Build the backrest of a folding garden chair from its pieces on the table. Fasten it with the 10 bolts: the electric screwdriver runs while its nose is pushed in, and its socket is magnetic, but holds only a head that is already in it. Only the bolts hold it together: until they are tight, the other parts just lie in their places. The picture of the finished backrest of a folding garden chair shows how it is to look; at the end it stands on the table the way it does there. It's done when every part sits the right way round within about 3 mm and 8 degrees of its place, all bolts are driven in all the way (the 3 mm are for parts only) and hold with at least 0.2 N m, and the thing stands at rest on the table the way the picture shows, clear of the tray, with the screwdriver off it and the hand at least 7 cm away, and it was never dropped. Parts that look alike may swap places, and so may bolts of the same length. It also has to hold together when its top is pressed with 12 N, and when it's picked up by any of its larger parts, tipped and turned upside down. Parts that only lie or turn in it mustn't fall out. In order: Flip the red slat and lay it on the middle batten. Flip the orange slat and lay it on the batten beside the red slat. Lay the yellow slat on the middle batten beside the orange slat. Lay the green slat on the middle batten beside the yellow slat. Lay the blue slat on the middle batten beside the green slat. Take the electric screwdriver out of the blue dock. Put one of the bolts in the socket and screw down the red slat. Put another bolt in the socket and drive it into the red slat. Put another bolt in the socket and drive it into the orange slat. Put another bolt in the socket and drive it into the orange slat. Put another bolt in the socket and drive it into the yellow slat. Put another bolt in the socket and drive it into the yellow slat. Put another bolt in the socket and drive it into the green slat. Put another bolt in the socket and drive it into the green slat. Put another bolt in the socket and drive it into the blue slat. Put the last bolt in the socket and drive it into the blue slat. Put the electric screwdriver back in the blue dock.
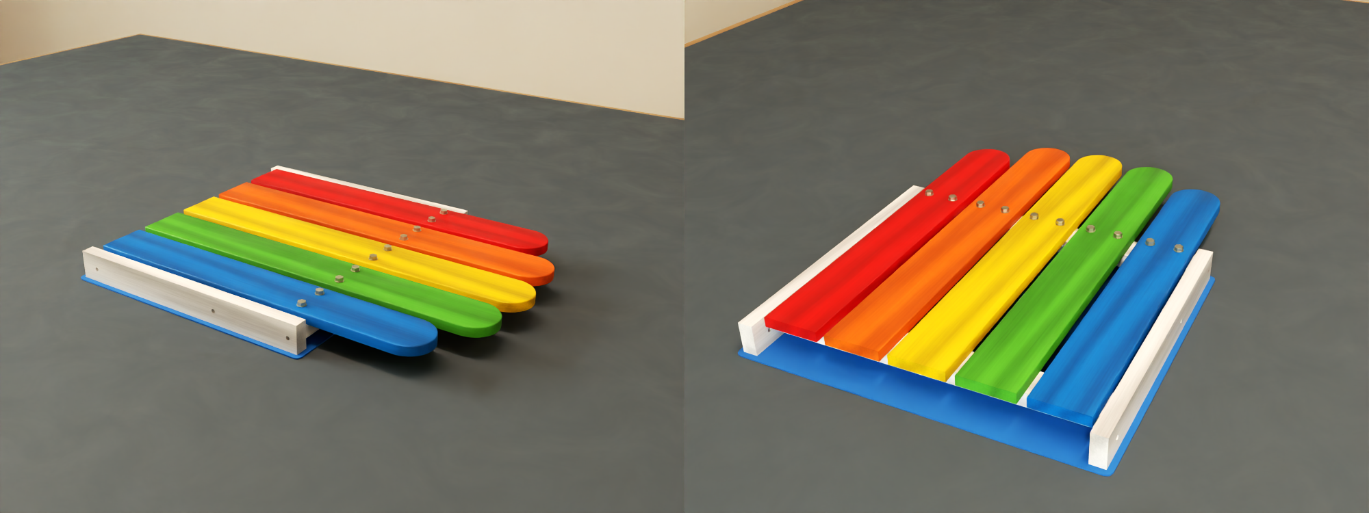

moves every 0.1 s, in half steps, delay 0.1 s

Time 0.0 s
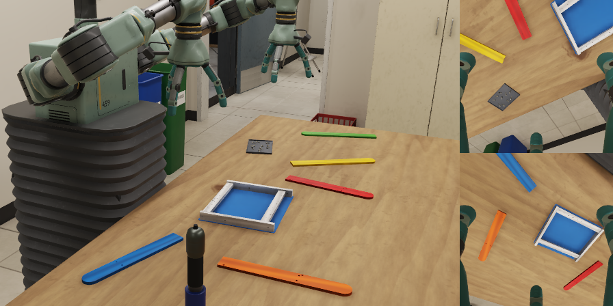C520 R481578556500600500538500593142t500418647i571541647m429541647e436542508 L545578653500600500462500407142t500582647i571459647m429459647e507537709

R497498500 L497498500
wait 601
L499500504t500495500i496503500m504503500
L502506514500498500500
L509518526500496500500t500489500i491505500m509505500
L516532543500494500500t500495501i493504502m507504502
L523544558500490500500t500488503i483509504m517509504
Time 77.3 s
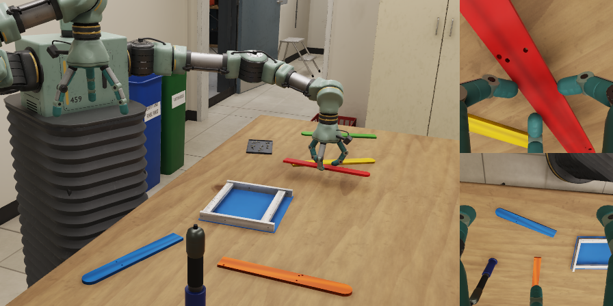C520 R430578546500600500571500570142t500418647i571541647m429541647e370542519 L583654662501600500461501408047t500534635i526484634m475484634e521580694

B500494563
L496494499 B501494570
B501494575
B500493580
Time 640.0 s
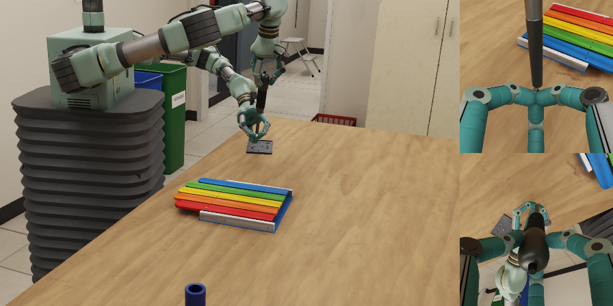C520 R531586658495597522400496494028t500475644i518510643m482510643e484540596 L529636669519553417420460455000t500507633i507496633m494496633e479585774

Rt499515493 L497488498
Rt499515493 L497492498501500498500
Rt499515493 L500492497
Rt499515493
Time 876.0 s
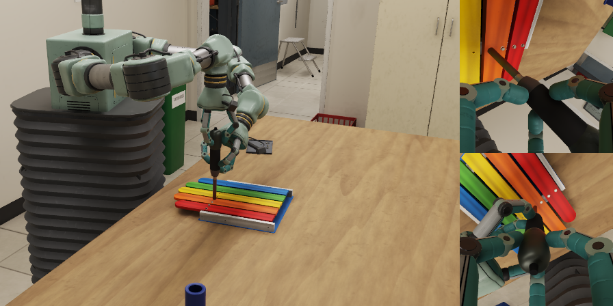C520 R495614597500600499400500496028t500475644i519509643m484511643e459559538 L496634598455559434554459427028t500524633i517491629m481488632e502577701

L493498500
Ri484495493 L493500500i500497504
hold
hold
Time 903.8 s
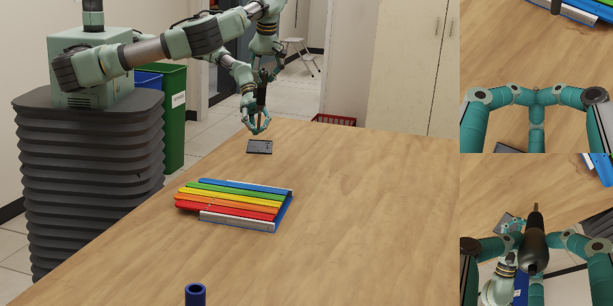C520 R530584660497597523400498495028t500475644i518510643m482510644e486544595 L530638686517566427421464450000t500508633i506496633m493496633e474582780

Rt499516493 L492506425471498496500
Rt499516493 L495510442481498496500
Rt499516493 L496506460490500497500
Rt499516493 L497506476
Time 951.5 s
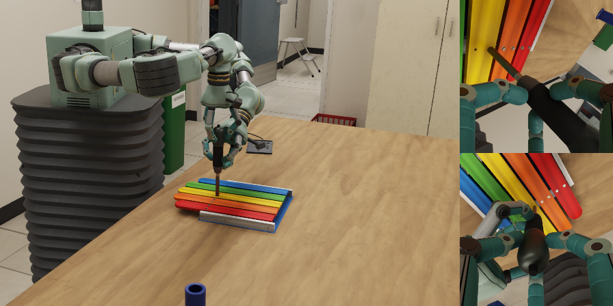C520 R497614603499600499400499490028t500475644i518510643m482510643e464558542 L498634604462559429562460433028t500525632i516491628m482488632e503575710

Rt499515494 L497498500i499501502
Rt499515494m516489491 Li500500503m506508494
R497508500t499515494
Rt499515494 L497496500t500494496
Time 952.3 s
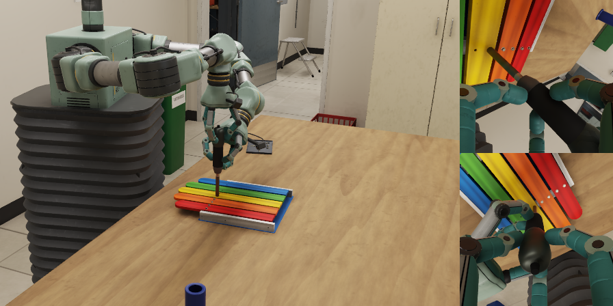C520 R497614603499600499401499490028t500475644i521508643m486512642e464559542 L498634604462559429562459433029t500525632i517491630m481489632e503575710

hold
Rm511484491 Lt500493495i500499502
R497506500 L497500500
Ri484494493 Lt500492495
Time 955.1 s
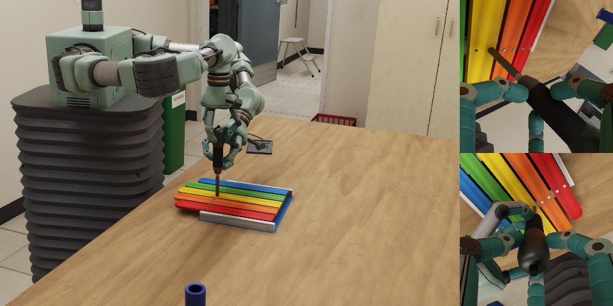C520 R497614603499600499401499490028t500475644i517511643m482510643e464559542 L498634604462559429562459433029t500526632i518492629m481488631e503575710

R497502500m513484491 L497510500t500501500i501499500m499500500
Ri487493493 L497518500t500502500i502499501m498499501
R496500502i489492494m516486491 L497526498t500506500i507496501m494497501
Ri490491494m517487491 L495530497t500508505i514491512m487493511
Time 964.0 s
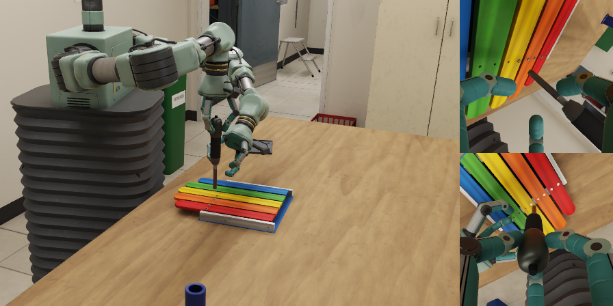C520 R495607602499600499400499490028t500475644i518509643m481510643e462554542 L502641612462559429562459433050t500533634i529484633m471483634e503581716

Rt499516493
Rt499516493
Rt499516493
Rt499516493
Rt499516493
Rt499516493
Rt499516493
Rt499516493
Rt499516493
Rt499516493
Rt499516493
Rt499516493
Rt499516493
Rt499516493
Rt499516493
Rt499516493
Rt499516493
Rt499516493
Rt499516493
Rt499516493
Rt499516493
Rt499516493m516487490
Rt499516493
Rt499516493
Rt499516493
Rt499516493
Rt499516493
Rt499516493
Rt499516493
Rt499516493
Rt499516493
Rt499516493
Rt499516493
Rt499516493i488491492
Rt499516493
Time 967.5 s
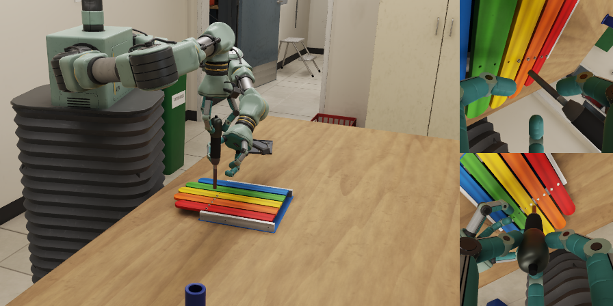C520 R495607602499600499400499490028t500475644i518509643m481510643e462554542 L502641612462559429562459433050t500533634i529484633m471483634e503581716

Rt499516493
Rt499516493i488492493
Rt499516493
Rt499516493
Rt499516493
Rt499516493
Rt499516493
Rt499516493
Rt499516493
Rt499516493
Rt499516493
Rt499516493
Rt499516493
Rt499516493
Rt499516493
Rt499516493m517487490
Rt499516493
Rt499516493
Rt499516493
Rt499516493
R495492507t499516493 L498496506
R491488513504502498500t499516493 L497492515499498502500
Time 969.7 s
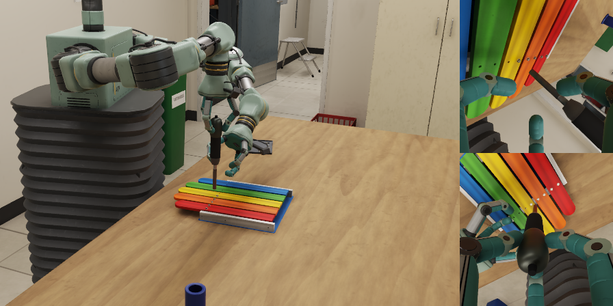C520 R495607602499600499400499490028t500474644i518509643m482510643e462554542 L502641612462559429562459433050t500533634i529484633m471483634e503581716

R495480528507502497500t499516493 L501488530500496503500t500499499i498501499m502501499
R508470540508502499500t499516493 L508484550505492503500t500496498i494503498m505503498e501476537
R527460556507502500500t499516493 L522482569514488505500t500493497i490505496m510506496
R542450569507502500500t499516493 L531480588521480508500t500489494i485508491m515509491
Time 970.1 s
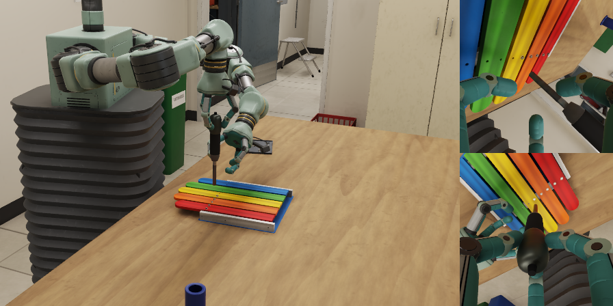C520 R496604607500600503400500491028t500474644i518509643m482510643e465553545 L503639617463560429565461434044t500530632i525486632m474485632e503577723

R552446579509502501500t499516493 L536480602528474513500t500490496i488507493
R556444584510502500500t499516493 L533482612534466514500t500489497i489507495m511507495
R555448588512502501500t499516493i489492493 L533488616538460515500t500495500i497502501m503502501
R555452591512502501500t499516493 L531492618541458515500t500497501i498501502m501501502
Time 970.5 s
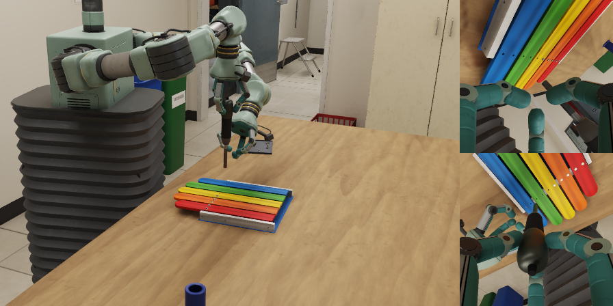C520 R505595620499600508400499493028t500474644i518509643m482510643e473549557 L510637636470569434578478442013t500517628i511494625m489494625e501563734

R555456595512502501500t499516493 L533498619541456515500t500499502i500500503m500500503
R558460595510502500500t499516493 L533500619540454513500t500504504i506496506m494496506
R558466598512502501500t499516493 L533504619536452511500t500503503i504497505m496497505e476454544
R559472596512502501500t499516493 L532510621535452510500t500501503m497498504e476476551
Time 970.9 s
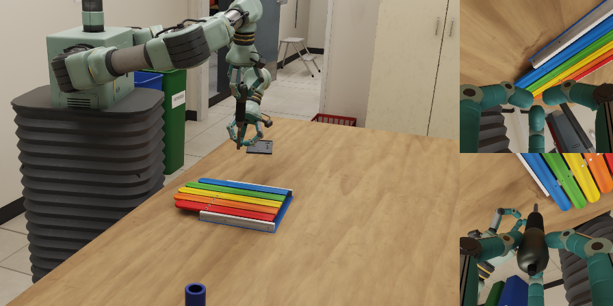C520 R516588638498599514400498494028t500474644i518509643m482510643e481545574 L516637657481582446593498463017t500518631i513492630m487492630e496550742

R555476591512502501500t499516493m517487489 L532516621533450509500t500499501m500500501e477496557
R550480582510502500500t499516493 L533520616533450506500t500495498i495503497m505503497e478506555
R538484567508502499500t499516493 L532522614530448502500t500492496i490506494m510506494e479514554
R527490549t499516493i488493494 L532528611529448501500t500489493i486508490m514508490e479524554
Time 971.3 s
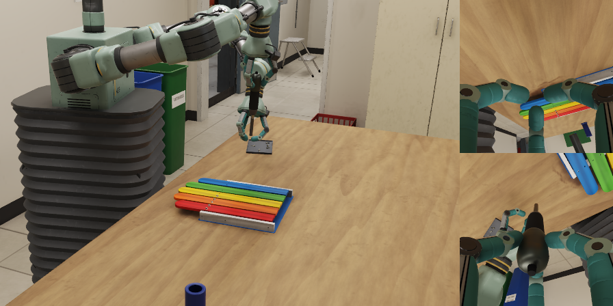C520 R526584654496598521400497495028t500474644i518509643m482510643e485544590 L523641679491591459600507494014t500516631i513492631m487493631e491550753

R515492528504502498500t499516493 L530532610527448500500t500491495i489507493m511506493e480534552
R506494512t499516493 L531538608526448499500t500495498i494504497m506503497e481544550
R500496503503500500500t499516493 L530540602524450497500t500505505i506496506m494496506e482550546
R497496498t499516493 L526544595520454497500e484554540
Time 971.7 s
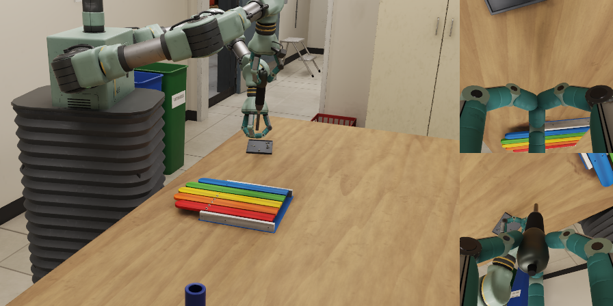C520 R530584660497597523400498496028t500475644i518509643m482510643e486544595 L530647700502596473596505527000t500509628i506497627m494497628e487556763

Rt499516493 L522546579518462496500e487554532
Rt499516493 L515542562512470496500
Rt499516493 L511536540510480497500
Rt499516493 L503528520
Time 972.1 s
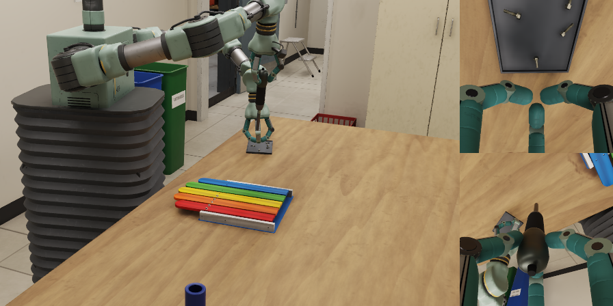C520 R530583660497597523400498495028t500475644i518509643m482510643e486544594 L534655713509598483588500547011t500514632i512493632m488493632e485563768

Rt499516493 L500516507
Rt499516493
Rt499516493 L496500499
Rt499516493
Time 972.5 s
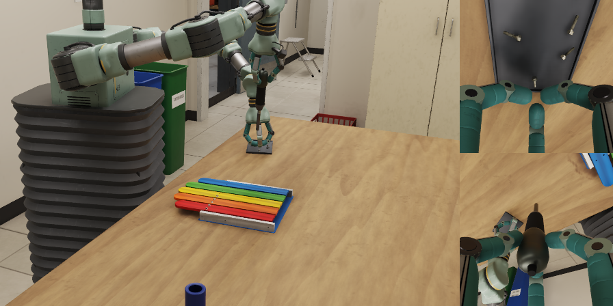C520 R530584660497597523400498495028t500475644i518509643m482510643e486544594 L535659716510598485586499550012t500514632i512493632m488493632e485565768

Rt499516493
Rt499516493
Rt499516493
Rt499516493
Rt499516493
Rt499516493
Rt499516493
Rt499516493
Rt499516493
Rt499516493m517486489
Rt499516493
Rt499516493
Rt499516493
Rt499516493
Rt499516493
Rt499516493
Rt499516493
Rt499516493
Rt499516493
Rt499516493
Rt499516493
Rt499516493
Rt499516493 L498500499500496500500
Rt499516493 L498504499501492498500
Rt499516493 L500512497501490498500
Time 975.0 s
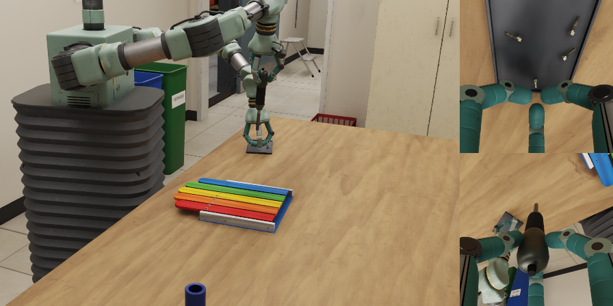C520 R529584660497597523400498495028t500474644i518509643m482510643e486544594 L534660716510598485586499551012t500514632i512493632m488493632e485566768

Rt499516493 L498516496501490498500
Rt499516493 L498518496500492500500
Rt499516493 L500514497
Rt499516493 L498510499
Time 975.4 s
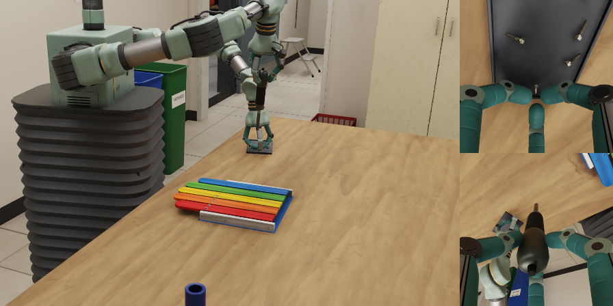C520 R529584660497597523400498495028t500474644i518509643m482510643e486544594 L535663716511598486583498556012t500514632i512493632m488493632e486568767

Rt499516493 L497506500
Rt499516493i489494495 L497502500
Rt499516493
Rt499516493
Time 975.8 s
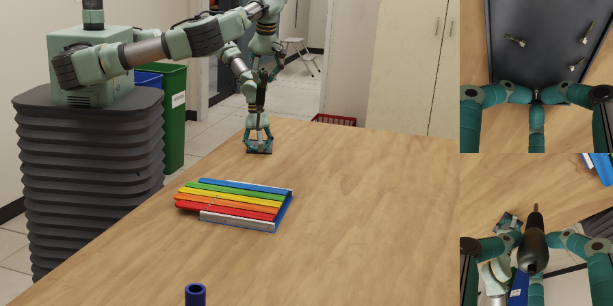C520 R529584660497597523400498495028t500475644i518509643m482510643e486544594 L535664716511598486583498556012t500514632i512493632m488493632e486568767

Rt499516492
Rt499516492
Rt499516493 Lt500498500i498501500m502501500
Rt499516493i488493494 Lt500495500i496502500m504502500
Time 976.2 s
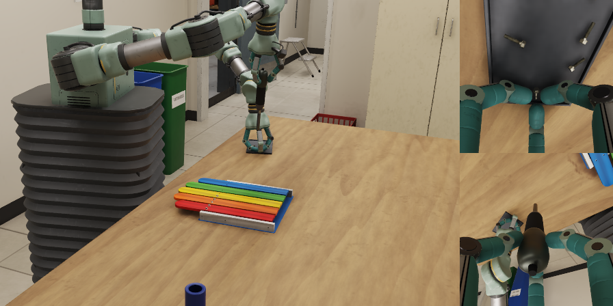C520 R529584660497597523400498495028t500475644i518510643m482510643e486544594 L535664716511598486583498556012t500514632i512493632m488493632e486568767

Rt499516493m517486488
Rt499516493 Lt500495500i496502500m504502501
Rt499516493 Lt500496500i496503500m503502501
Rt499516493 Lt500496500i496503500m503502501
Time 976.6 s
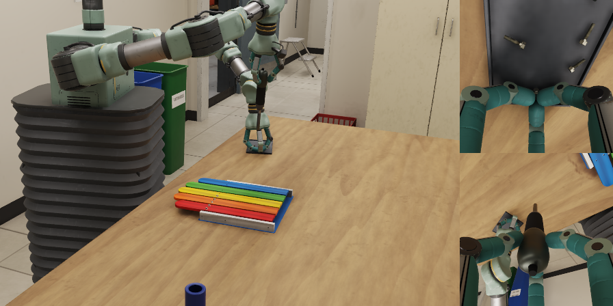C520 R529584660497597523400498495028t500475644i518510643m482510643e486544594 L535664716511598486583498556002t500508632i508495632m492496632e486568767

Rt499516493 Lt500496500i496503500m504502501
Rt499516493 Lt500498498i497502497m502501498
Rt499516493 L496496499t500496496i495503495m504502496
Rt499516493 L497490500
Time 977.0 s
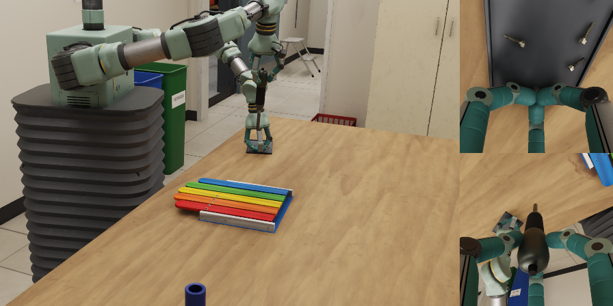C520 R529584660497597523400498495028t500475644i518510643m482510643e486544594 L535664716511598486583498556000t500507634i507496634m493496633e486568767

Rt499516493 L498480499t500495497i494504495m505503497
Rt499516493 L498470499
Rt499516493 L497464498
Rt499516493 L497464498
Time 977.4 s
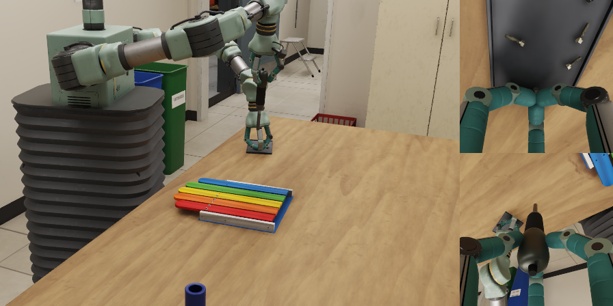C520 R529584660497597523400498495028t500475644i518510643m482510643e486544594 L535661716511598486582498556000t500507633i507495633m494496632e485566768

Rt499516493 L497468498
Rt499516493 L498480499
Rt499516493
Rt499516493 L498494499t500496498
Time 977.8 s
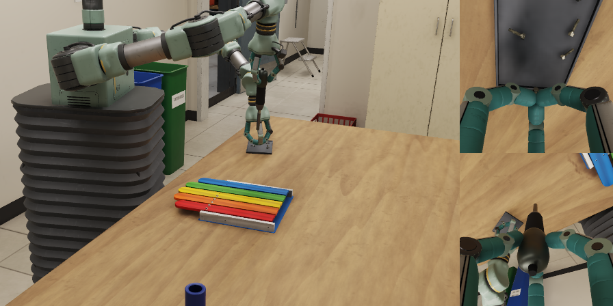C520 R529584660497597523400498495028t500475644i518510643m482510643e486544594 L535657716511598486583498556000t500507633i507495633m494496632e485564769

Rt499516493
Rt499516493 Li493505495
Rt499516493
Rt499516493
Rt499516493
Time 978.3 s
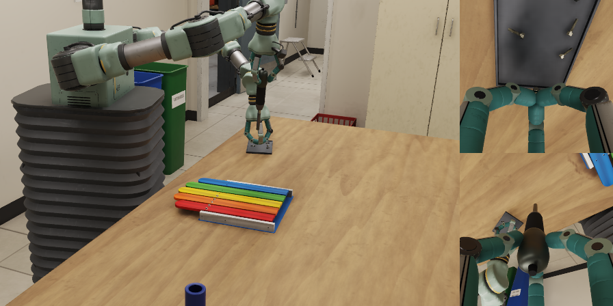C520 R529584660497597523400498495028t500475644i518510643m482510643e486544594 L535657716511598486583498556000t500507633i507496634m494496632e485564769

Rt499516493
Rt499516493 Li493505494
Rt499516493
Rt499516493
Rt499516493
Rt499516493
Rt499516493
Rt499516493
Rt499516493
Rt499516493
Rt499516493 L497492498500504497500i493505493
Rt499516493 L496486495500512497500
Rt499516493 L496480492499528494500
Rt499516493 L495476489500548490500
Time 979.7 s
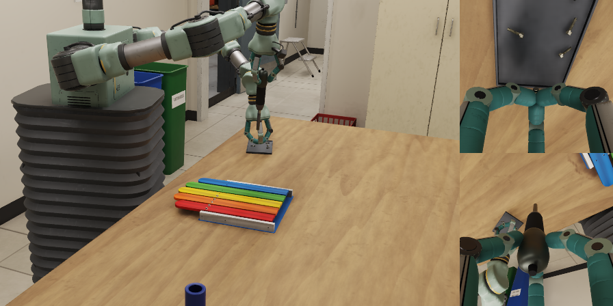C520 R529584660497597523400498495028t500475644i518510643m482510643e486544594 L535656716512598485585498553000t500507633i507496634m494496632e484563769

Rt499516493 L494474484502576484500t500497498
Rt499516493 L492474480501598478500e496488502
Rt499516493 L491474474501616471500
Rt499516493 L491474471502624467500
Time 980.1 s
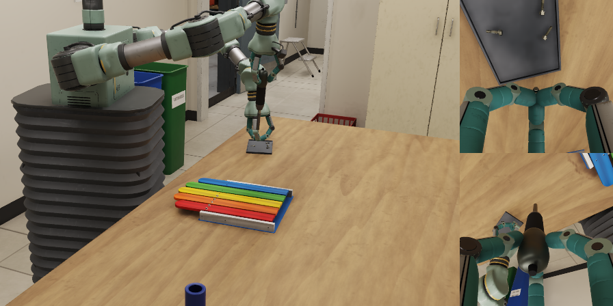C520 R529584660497597523400498495028t500475644i518510643m482510643e486544594 L534652713513597480599488508000t500507633i507496633m494496632e483561771

Rt499516493 L492472467499628460500
Rt499516493 L488470462495626455500
Rt499516493 L485470455490624449500e485512521
Rt499516493 L484464447486620444500
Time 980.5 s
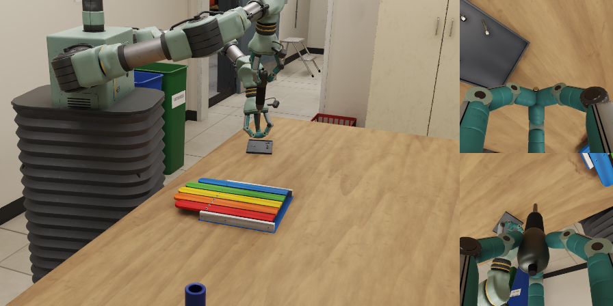C520 R529584660497597523400498495028t500475644i518510643m482510643e486544595 L533647707516593466571465438000t500507633i507496633m494496632e480562774

Rt499516493 L484464437482614436500
R497498498t499516493 L481468430479608429500
Rt499516493i488492494 L482470426477598425500
Rt499516493 L484472422475590421500
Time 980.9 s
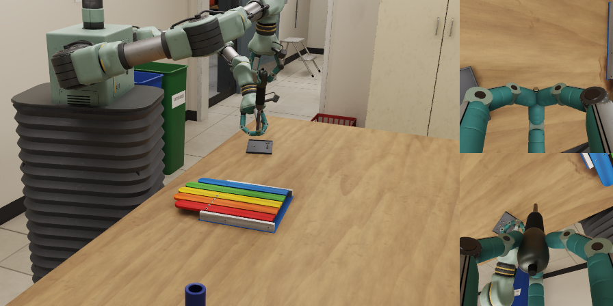C520 R529584660497597523400498495028t500475644i518510643m482510643e486544594 L530641695519581444498443418000t500507633i507496633m494496632e476567778

Rt499516493 L485478418472578421500e491584506
Rt499516493i488493494 L486486419473568424500
Rt499516493 L489492426478552435500
Rt499516493 L494496437482538450500
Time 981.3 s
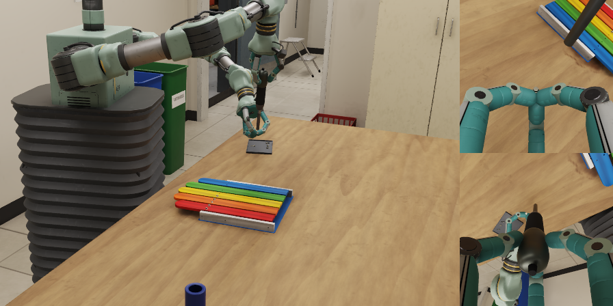C520 R530584660497597523400498495028t500475644i518509643m482510643e486544595 L528638680521560423437448443000t500507633i507496633m494496632e475581779

Rt499516493 L498500452489522467500
Rt499516493 L499506467494512484500
Rt499516493 L500502480
Rt499516493
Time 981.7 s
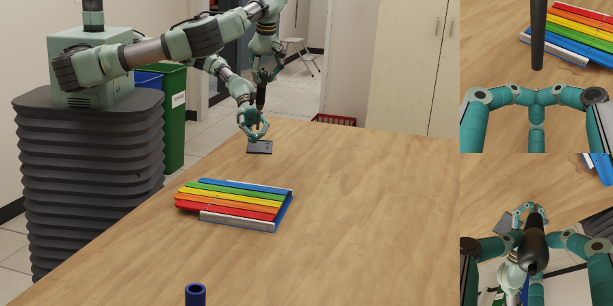C520 R530584660497597523400498495028t500475644i518509643m482510643e486544595 L529638672520551416421458456000t500507633i506496633m494496632e477588776

Rt499516493
Rt499516493 L497498498
Rt499516493
Rt499516493
Rt499516493
Rt499516493
Rt499516493
Rt499516493
Rt499516493
Rt499516493
Rt499516493
Rt499516493
Rt499516493
Rt499516493
Rt499516493
Rt499516493
Rt499516493
Rt499516493
Rt499516493
Rt499516493
Rt499516493
Rt499516493
Rt499516493
Rt499516493
Rt499516493
Rt499516493
Rt499516493
Rt499516493
Rt499516493
Rt499516493
Rt499516493
Rt499516493
Rt499516493
Rt499516493
Rt499516493
Rt499516493
Rt499516493 L497496498
Rt499516493 L498492496500500497500
Rt499516493 L499486494501500496500
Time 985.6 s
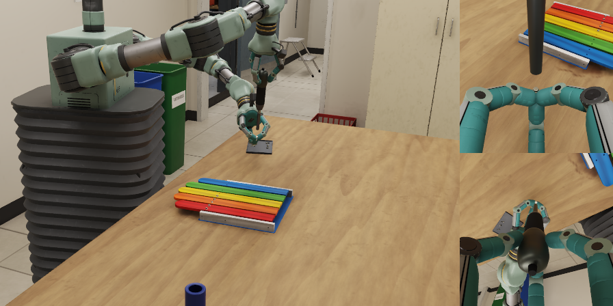C520 R530584660497597523400498495028t500475644i518509643m482510643e486544595 L529638672520551416421458456000t500507633i506496633m494496632e477588776

Rt499516493 L499478492500502493500
Rt499516493 L499474492503502492500
Rt499516493 L499474492502502494500
Rt499516493 L499476492501502496500
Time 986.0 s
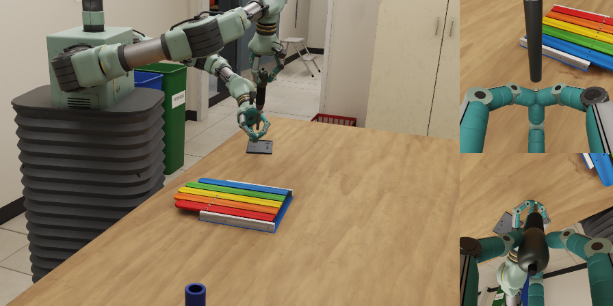C520 R530584660497597523400498495028t500475644i518509643m482510643e486544595 L529635671521550416419462456000t500507633i506496633m494496632e477585776

Rt499516493 L497482493
Rt499516493 L498484496
Rt499516493 L497488498
Rt499516493 L497490498
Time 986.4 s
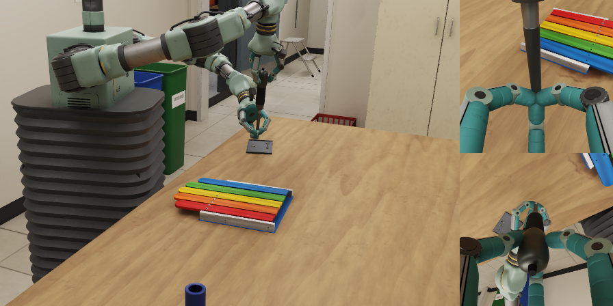C520 R530584660497597523400498495028t500475644i518509643m482510643e486544595 L529633670521550416418463457000t500507633i506496633m494496632e478585776

Rt499516493
Rt499516493
Rt499516493
Rt499516493
Rt499516493
Rt499516493
Rt499516493
Rt499516493
Rt499516493
Rt499516493
Rt499516493
R496498495t499516493
R497500493t499516493
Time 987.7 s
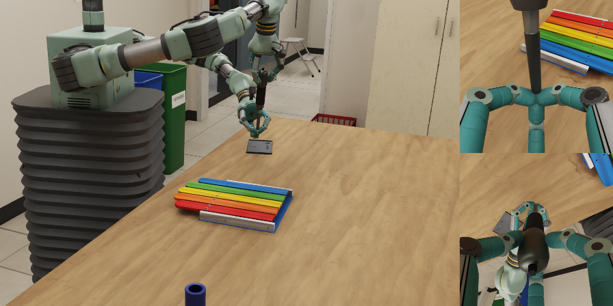C520 R530584660497597523400498495028t500475644i518509643m482510643e486544595 L529632670521550416418463457000t500507633i506496633m494496632e478584776

R497500490t499516493
R498500489t499516493
R498500489500502500500t499516494
R499500492500514503500t499516494m516486489
